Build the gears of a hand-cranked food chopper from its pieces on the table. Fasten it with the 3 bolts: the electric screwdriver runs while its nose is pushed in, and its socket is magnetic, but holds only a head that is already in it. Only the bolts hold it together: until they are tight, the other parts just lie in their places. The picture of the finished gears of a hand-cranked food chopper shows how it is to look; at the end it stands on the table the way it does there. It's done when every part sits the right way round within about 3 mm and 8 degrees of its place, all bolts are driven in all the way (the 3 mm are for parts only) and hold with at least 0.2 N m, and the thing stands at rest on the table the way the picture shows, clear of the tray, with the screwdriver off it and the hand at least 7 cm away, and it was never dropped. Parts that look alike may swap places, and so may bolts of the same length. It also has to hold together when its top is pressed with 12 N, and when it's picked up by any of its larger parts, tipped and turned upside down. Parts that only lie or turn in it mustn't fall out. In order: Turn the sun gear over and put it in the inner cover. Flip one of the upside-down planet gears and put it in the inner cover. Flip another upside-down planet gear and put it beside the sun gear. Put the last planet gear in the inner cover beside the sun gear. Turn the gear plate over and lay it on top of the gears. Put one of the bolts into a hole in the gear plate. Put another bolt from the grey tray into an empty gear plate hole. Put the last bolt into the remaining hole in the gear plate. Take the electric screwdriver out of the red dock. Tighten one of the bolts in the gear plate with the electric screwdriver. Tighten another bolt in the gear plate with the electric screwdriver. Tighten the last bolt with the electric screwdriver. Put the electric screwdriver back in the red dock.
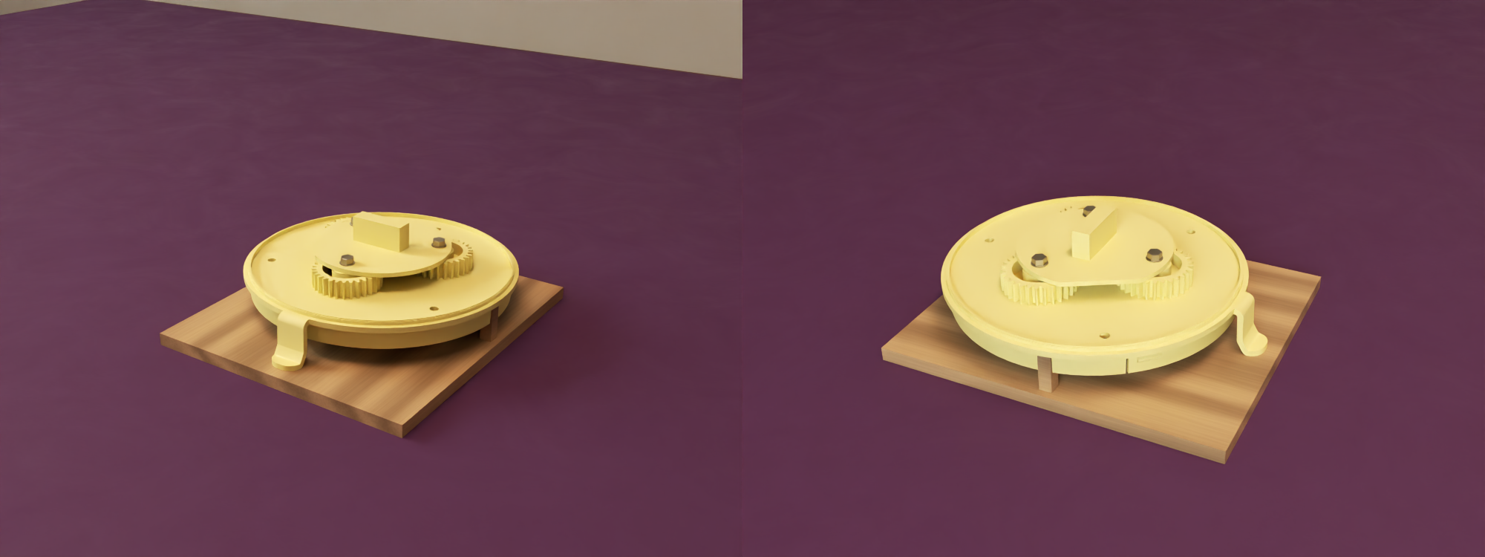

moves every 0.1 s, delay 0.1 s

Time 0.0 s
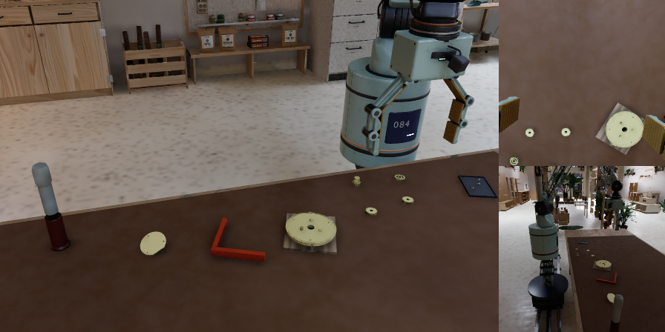C530 R581614459500600501404500473176e600446542

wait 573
B500504497
B500511491
B500521483
B500531476
B500540469
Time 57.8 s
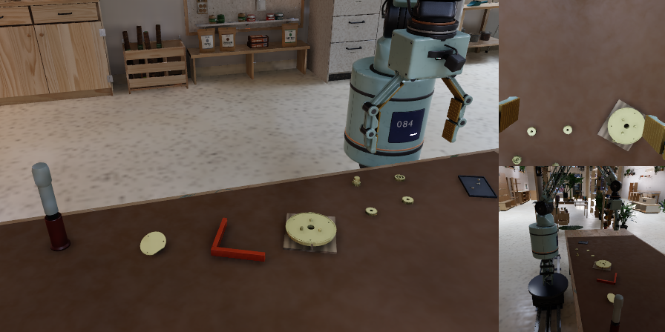C530 R580614463500600501403500477176e604446545

B499548462
B497555457
B494560453
B492564450
B490566447
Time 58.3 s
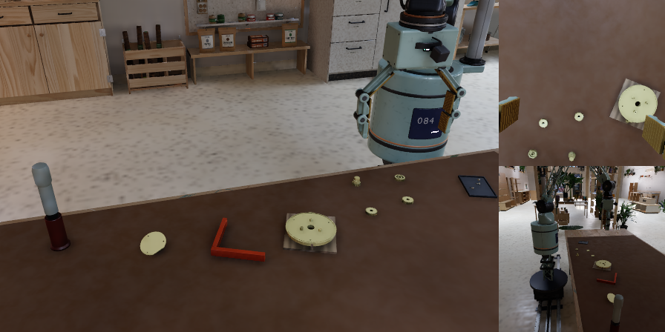C530 R581614480501600501400501493176e617446557

B487566447
B484566447
B482564448
B481559451
B481553455
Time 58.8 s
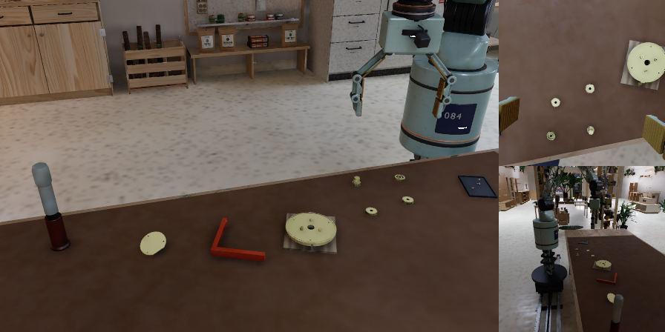C530 R585614504501600500401501510176e631446572

B481546460
B482539466
B485531473
B489523480
B493514487
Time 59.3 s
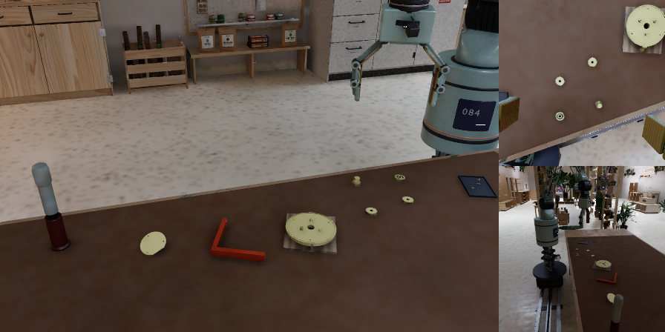C530 R589614525500600500403500524176e647446588

hold
hold
hold
hold
hold
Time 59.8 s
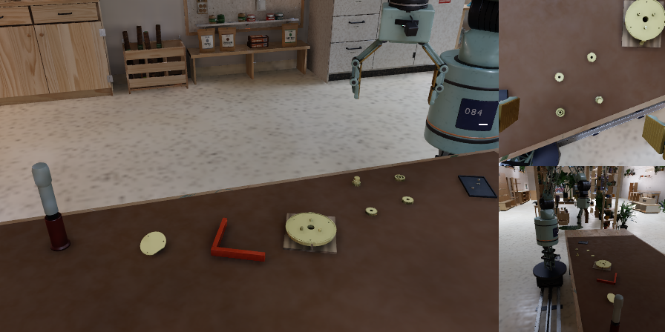C530 R589614527500600501403500524176e647446589

hold
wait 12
R500501500
R500505500e500505500
R500512500e500512500
R500519500e500519500
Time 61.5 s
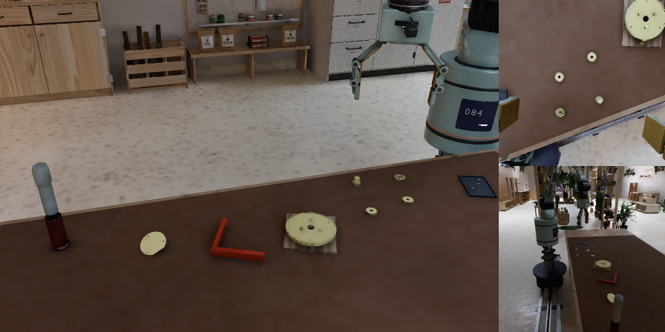C530 R589617527500600501403500525176e647448589

R500523500e501524501
R500527500e501528501
R500531500e501533501
R500534500e502537502
R500535500e504540504
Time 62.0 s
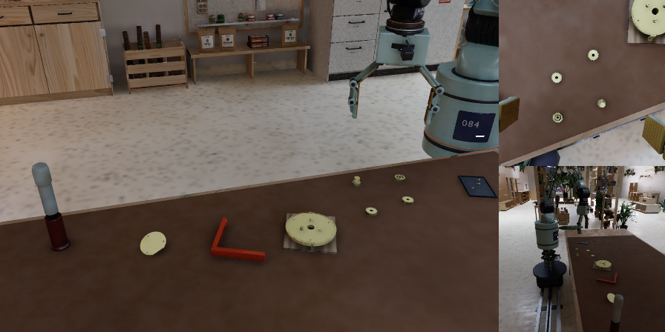C530 R589630527500600501403500525176e646459588

R500534500e506542506
R500532500e508543508
R500528500e510542510
R500524500e511539512
R500518500e512534512
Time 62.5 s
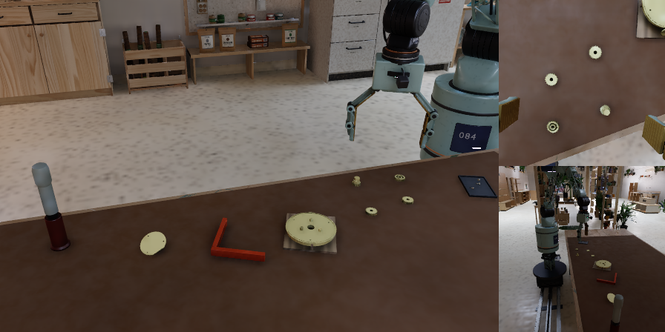C530 R589647527500600501403500525176e644473586

R500511500e511527512
Re510519511
Re507512508
hold
hold
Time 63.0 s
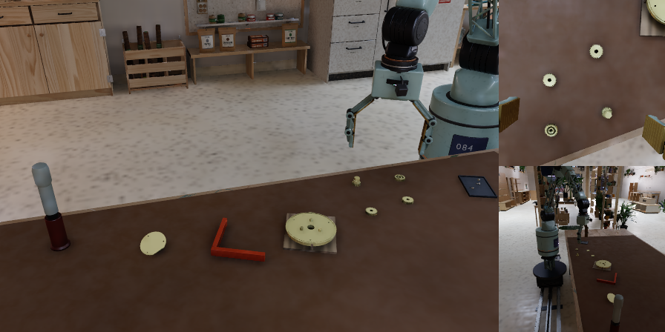C530 R589651527500600500403500525176e648482589

hold
hold
hold
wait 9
R500499500
R500494500
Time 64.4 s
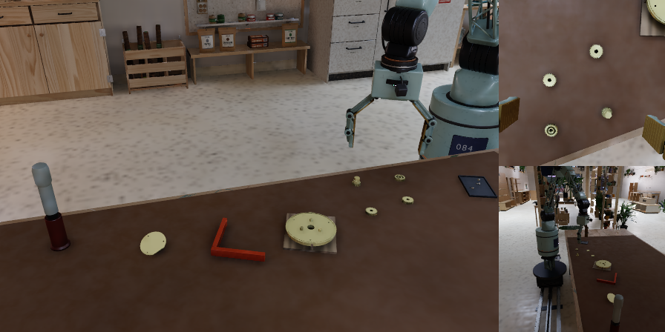C530 R589651527500600501403500525176e647482589

R499489501501499500460
R496490503505496500460
R492496506510493499460
R488507510517489499460
R484518514523485500460
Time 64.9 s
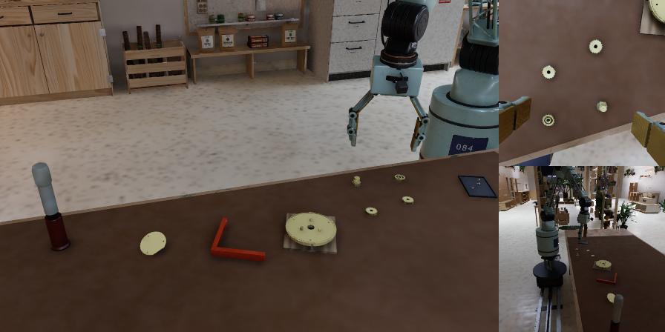C530 R586648530501599513401499514136e646485585

R482527513528483501460
R482529513530483501460
R483529512530484502460
R484528512528485503460
R487527509524487504460
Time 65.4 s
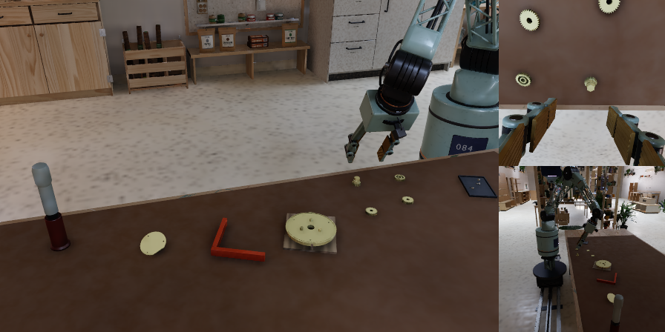C530 R578663537491582556401500485067e636509558

R491524507518490504463
R496519504511494503500
R499514502505497502500
R500508501
R500504501
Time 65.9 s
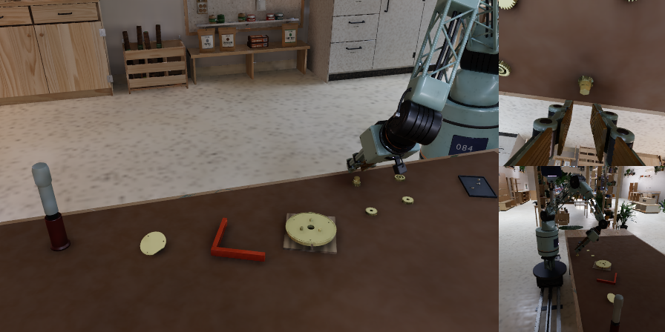C530 R576672539483570569403501476030e635522546

hold
hold
hold
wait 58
R500502498
R501505496
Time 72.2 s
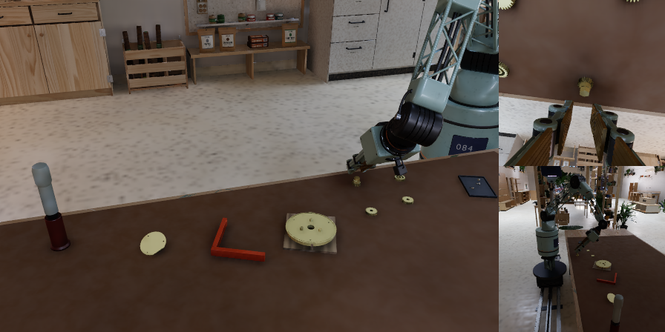C530 R576672539483571569403500475030e635522546

R501509496
R501511498
R500509499
R500506500
R500502500500499500500
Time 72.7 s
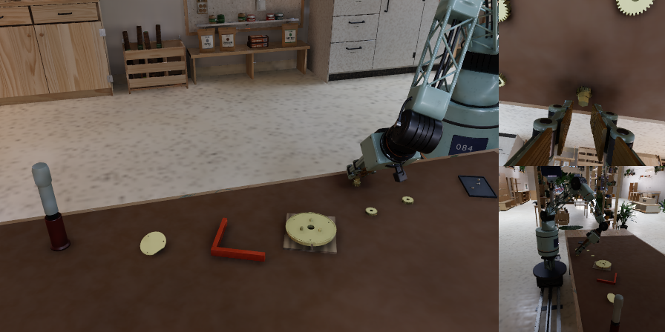C530 R576676537483570569403500475030e634525544

R500501500500499500482
R501500500500500500500
R500500500
hold
hold
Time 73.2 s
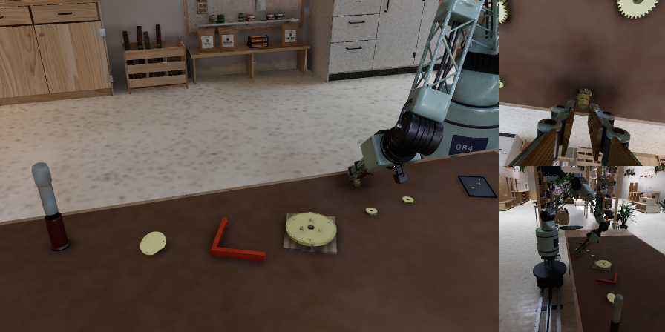C530 R576677537482570569403500475014e634526544

hold
hold
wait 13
R500499501497500499500
R500498503494500498500
R499496506488500497500
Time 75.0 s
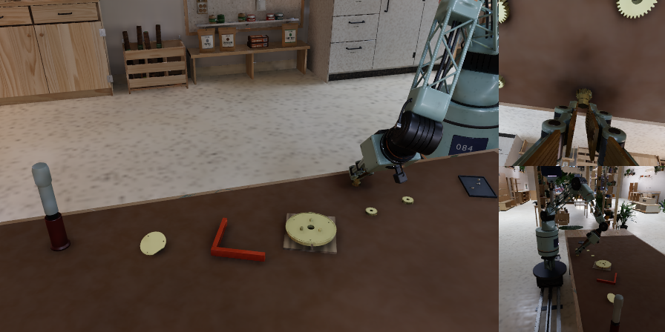C530 R576677538483572567403500475014e634523546

R497496506484500496500
R497496508481500495500
R498499507480500494500
R498499508480501494500
R497500507480501494500
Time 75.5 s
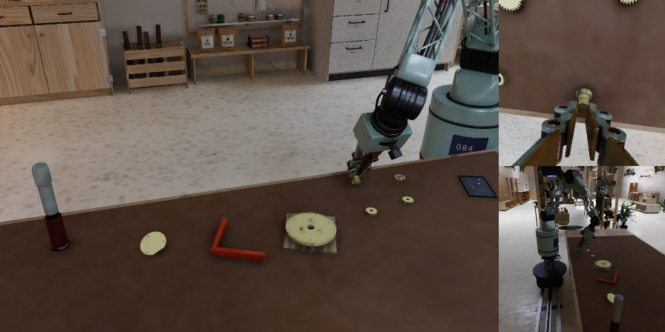C530 R575675541488589544403500474014e633506565

R497500507481500495500
R498500508481500495500
R498500508480501494500
R497501508481501494500
R497502506485500496500
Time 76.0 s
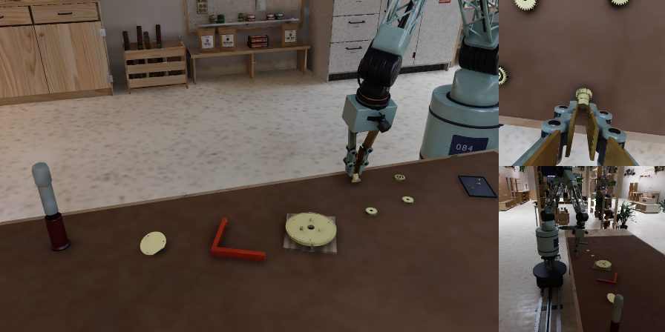C530 R574675545496599512403500475014e629495584

R498503504490500497500
R499503504
R499502505
R499502505
R499503505
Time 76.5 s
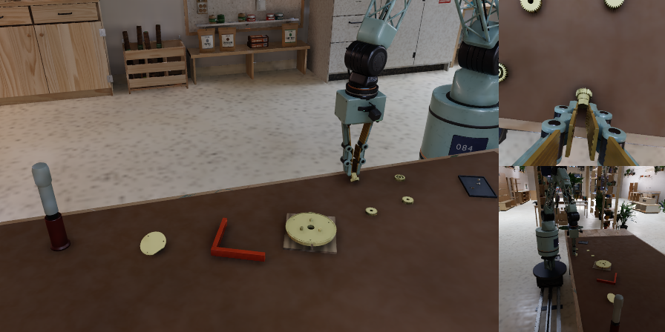C530 R573676547500600500403500475014e626494590

R499504504
R499505504
R499506504500500501500
R500506503500500503500
R500506503499500506500
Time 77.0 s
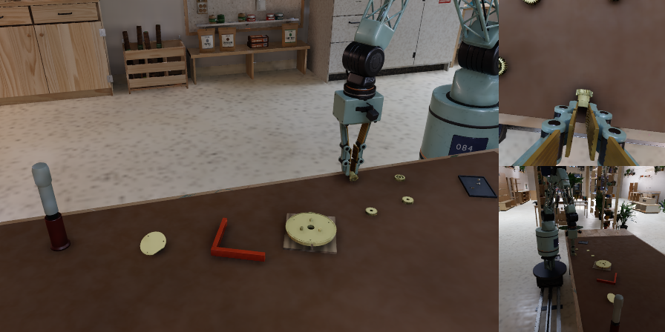C530 R572678550499600500403499475014e625494590

R501505502498500508500
R501503502498500507500
R501502501499500505500
hold
hold
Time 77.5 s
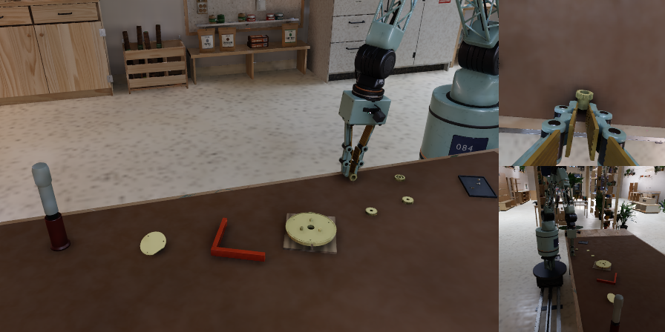C530 R573680551487599497404487475014e628492590

hold
R500501500501500500510
hold
hold
hold
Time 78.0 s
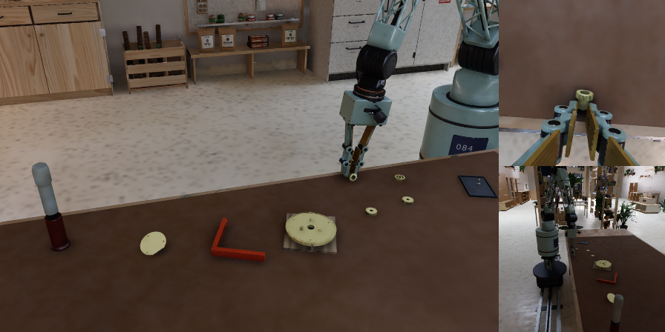C530 R573680551487599498404487475025e628493590

hold
hold
hold
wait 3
R500500500500500500516
R500499500
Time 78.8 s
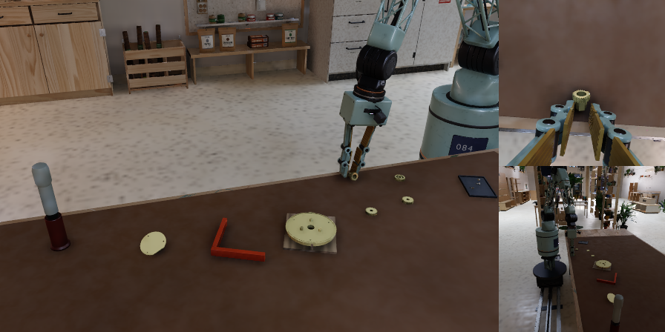C530 R573680551487599498404487475024e628493590

R500497500
R500494500
R501492499503500500500
R502493497509500501500
R502495494515501502500
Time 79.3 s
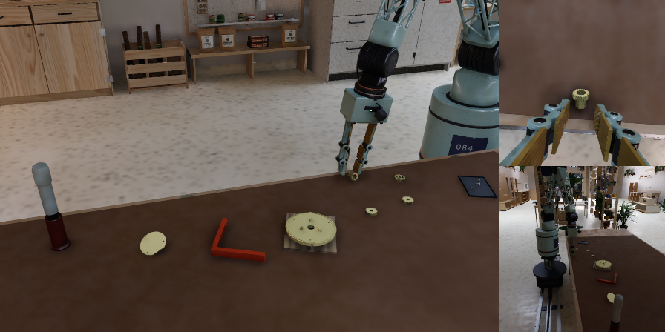C530 R573677550487599503404488474041e630492589

R501497492523502504500
R501498490529502505500
R501500488533502507500
R501501489534501507500
R502502490532501507500
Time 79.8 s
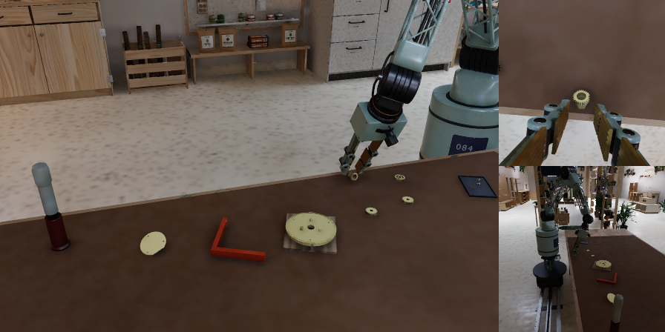C530 R574677546482586548404495473041e634508561

R502501491531501507500
R502502492530501507500
R502504492529501506500
R501504493528501506500
R501504493528500506500
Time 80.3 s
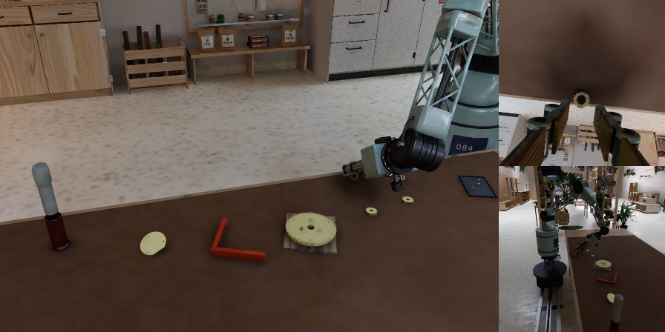C530 R575678542478551583403499475041e633539534

R502504494525500505500
R502503496517500504500
R501502498510500503500
hold
hold
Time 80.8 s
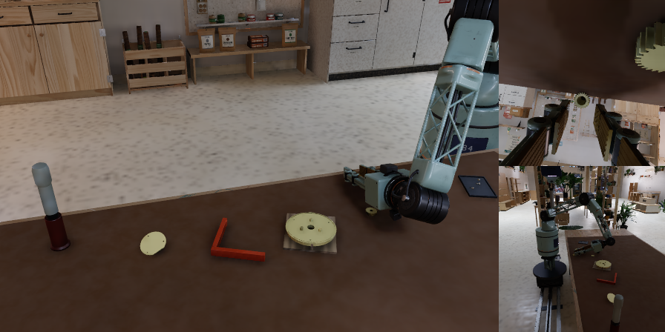C530 R575679540477528593403501476041e632559524

hold
hold
hold
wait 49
R500500500500499500500
R500501500499498500500
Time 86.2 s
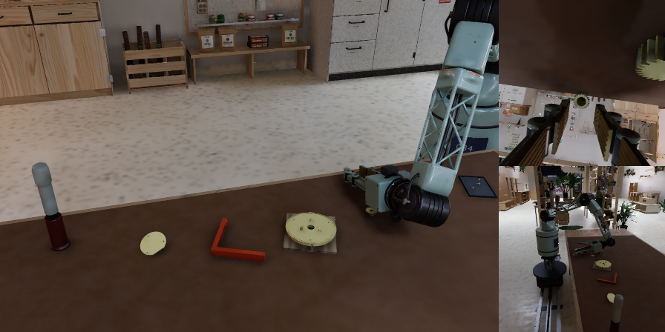C530 R575679541476527593403501475041e632560524

R502502500498495499500
R503503501497490499500
R503504501496488499500
R503506501496491499500
R502506500497495499500
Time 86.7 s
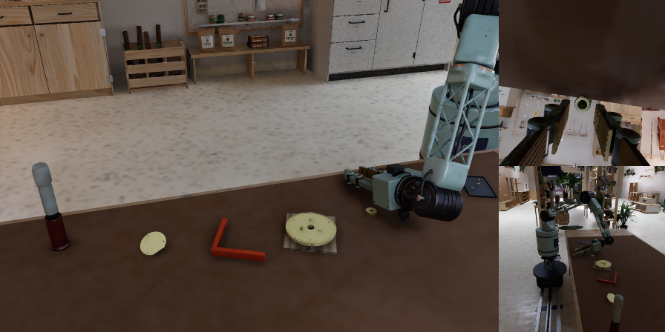C530 R576681541464531588408500462041e638553523

R500504499
R500502500499500499500
hold
R500500500499501500479
hold
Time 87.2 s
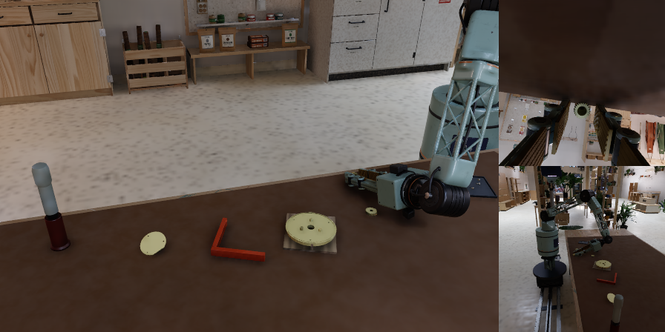C530 R577682541462533586409501459041e639552523

R500500500500500500500
hold
hold
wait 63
R500499500
R500495500
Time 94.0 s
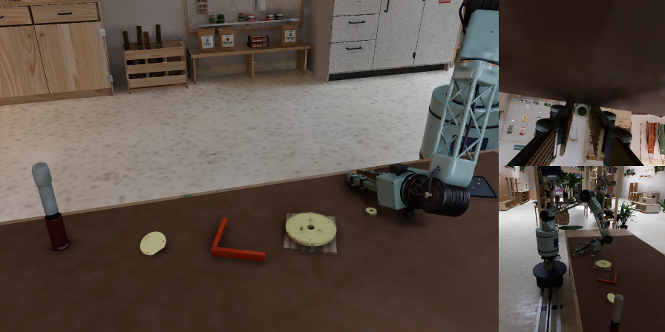C530 R577682541462533586408500460025e639552523

R499490499
R497485497498501500500
R494481493494504500500
R489480485488507501500
R482483475482511502500
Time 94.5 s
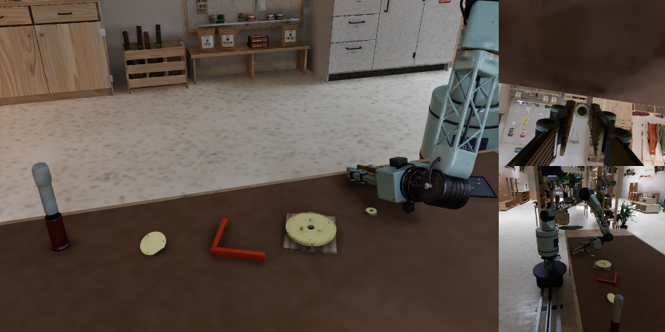C530 R575676539463536586408498461025e639546526

R477487468477513503500
R474490465474514503500
R474491463473514503500
R473492461473514502500
R473493461473514502500
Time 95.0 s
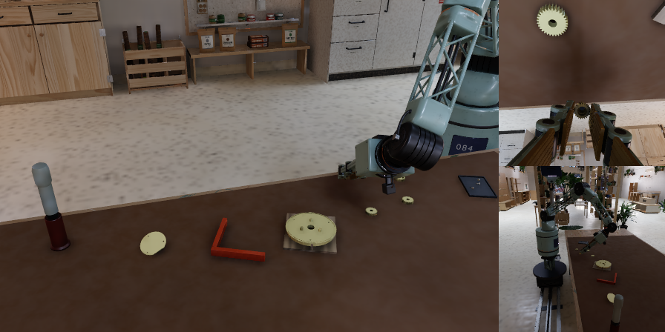C530 R562669520482569570402483492025e629534540

R474493462474514502500
R474494463475514502500
R472494463475514502500
R472495463476514501500
R473496463476513501500
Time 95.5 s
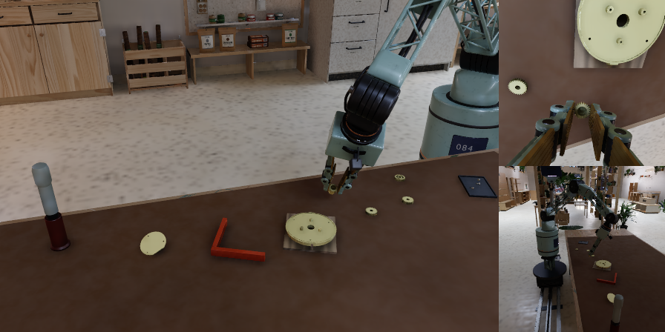C530 R550665502493590543404482522025e622531548

R474498463477513501500
R475498464478513501500
R477500467481512500500
R481503473484510500500
R487508480488507501500
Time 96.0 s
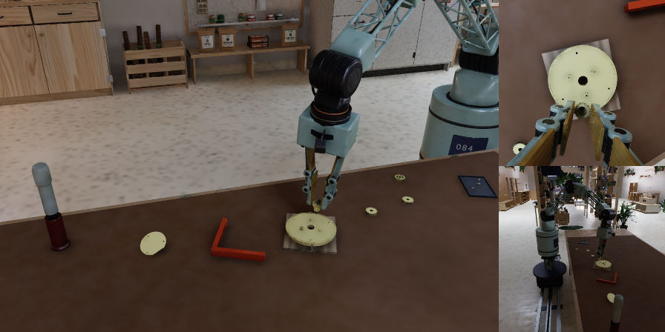C530 R535663482499600508414495551025e612533555

R493511488492504501500
R498513494
R500511498
R500508499
hold
